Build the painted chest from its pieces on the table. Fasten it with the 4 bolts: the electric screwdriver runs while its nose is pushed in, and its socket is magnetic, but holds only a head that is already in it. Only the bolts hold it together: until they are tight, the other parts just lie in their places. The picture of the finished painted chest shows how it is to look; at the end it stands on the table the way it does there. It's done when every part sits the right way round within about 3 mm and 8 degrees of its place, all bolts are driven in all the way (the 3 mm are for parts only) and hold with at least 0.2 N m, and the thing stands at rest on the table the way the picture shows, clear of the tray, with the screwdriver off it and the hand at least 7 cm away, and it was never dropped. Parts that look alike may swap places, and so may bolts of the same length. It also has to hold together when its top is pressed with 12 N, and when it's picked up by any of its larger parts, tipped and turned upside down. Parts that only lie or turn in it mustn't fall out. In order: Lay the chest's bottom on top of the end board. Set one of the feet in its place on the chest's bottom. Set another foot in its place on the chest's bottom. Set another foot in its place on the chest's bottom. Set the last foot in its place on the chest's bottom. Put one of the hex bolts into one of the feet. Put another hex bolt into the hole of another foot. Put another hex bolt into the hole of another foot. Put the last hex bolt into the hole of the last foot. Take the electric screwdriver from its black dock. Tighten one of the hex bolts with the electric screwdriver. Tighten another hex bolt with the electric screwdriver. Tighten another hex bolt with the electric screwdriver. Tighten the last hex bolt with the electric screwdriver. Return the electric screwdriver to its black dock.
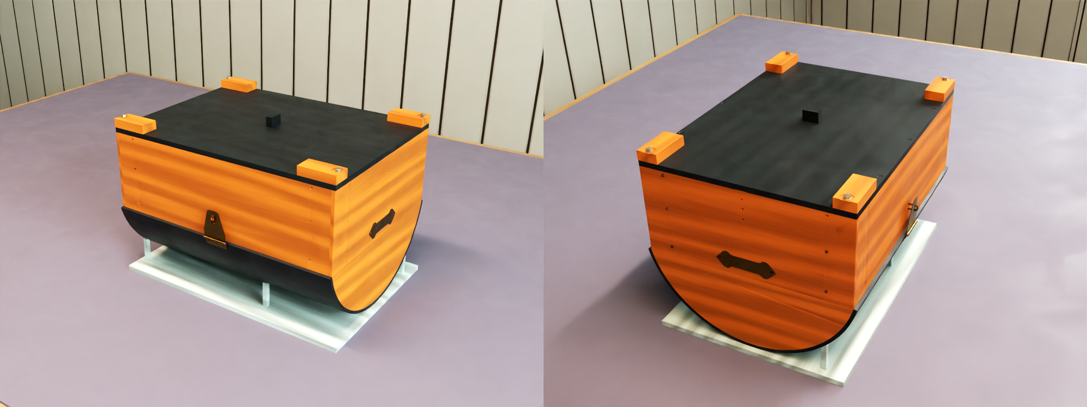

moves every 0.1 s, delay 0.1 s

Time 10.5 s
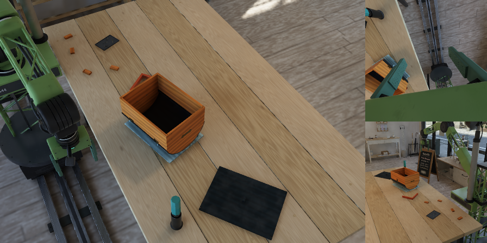C551 R417755413499600498413498451104e351666505

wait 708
R500498500
R500493500e500493500
R500485500e500484500
R500480500e500478500
R500482500e500480500
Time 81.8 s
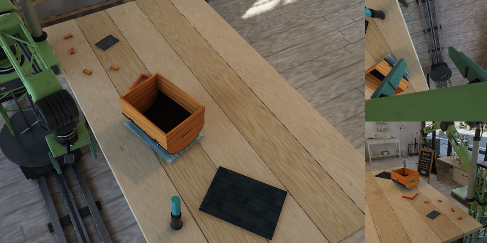C551 R417750413499600498413498451104e351662505

R500488500
hold
hold
hold
hold
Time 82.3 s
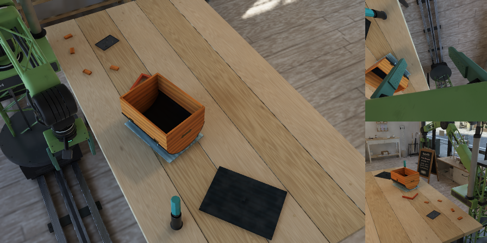C551 R417746413499600498413498451104e351657505

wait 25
B502500503
B509500513
B519500527
B530499542
B539498554
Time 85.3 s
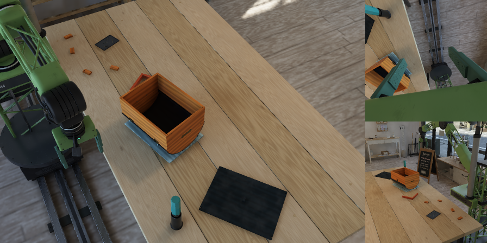C551 R426746415499600498415499447104e357657505

B546496563
B551493570
B553490574
B553488575
B551486572
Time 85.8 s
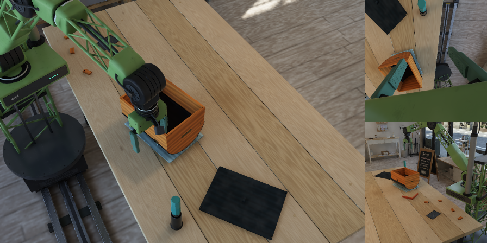C551 R480746434499600498430498429104e392657505

B546483567
B539483560
B532486550
B523488537
B513492523
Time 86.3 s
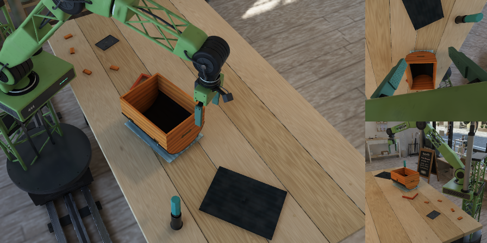C551 R520746460500600498447498415104e421657511

B505497509
hold
hold
hold
hold
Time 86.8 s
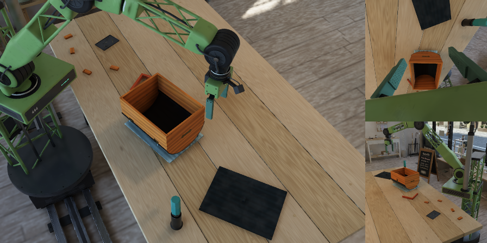C551 R529746468500600498452498412104e425657512

hold
hold
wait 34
R500500500500500500460
R501503498500500500460
R503506495500501500460
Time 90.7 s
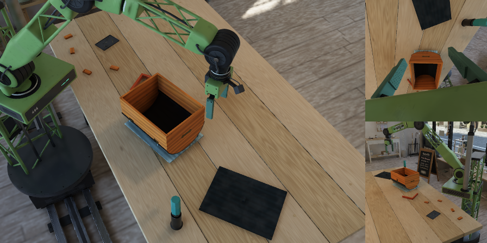C551 R529746468500600498452498412095e425657512

R508513490500503500460
R513520486500505500460
R517527482500510500465
R518529480500515500500
R517530479500517500500
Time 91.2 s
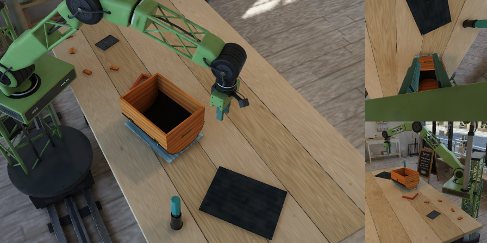C551 R535756461500600498442498419023e431665508

R515531479500518500500
R514531480500518500500
R514530481500518500500
R515531481500518500500
R515532480500518499500
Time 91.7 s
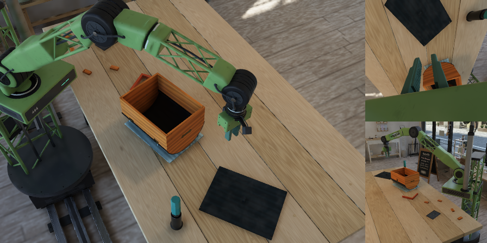C551 R543772451499600499419498442024e441680499

R514533481500518499500
R513533482500518500500
R514534483499518500500
R514535483499518500500
R512535484500518500500
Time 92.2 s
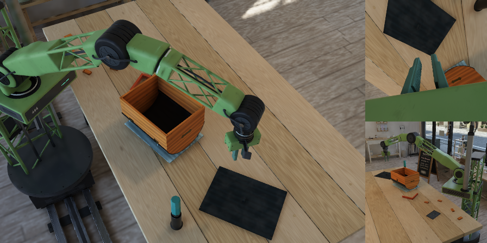C551 R550790441499600498404499472024e449697491

R511535485500518499500
R510536485500518499500
R510536486500518500500
R510537487500518500500
R510536490500518500500
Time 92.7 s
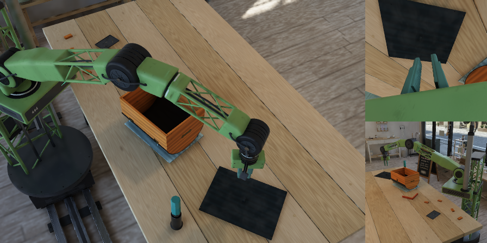C551 R556809433499600499400499506024e456715485

R508535491500518499500
R507538492500517499500
R504537494500515500500
R503536496500513500500
R502531497499509500500
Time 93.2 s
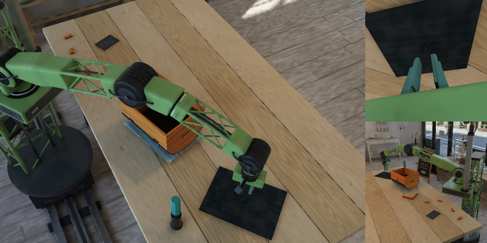C551 R559828429499600500407499536024e461732481

R501526499499505500500
R501519500
R500513500
R500505499
R500501500
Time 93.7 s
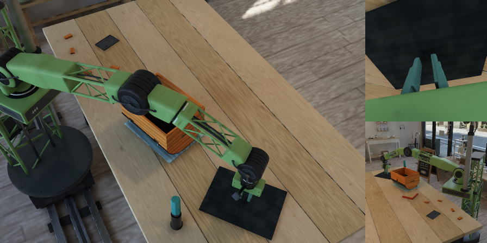C551 R560839428499600499409500542024e463740480

hold
hold
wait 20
R500504500
R500508500
R500509500
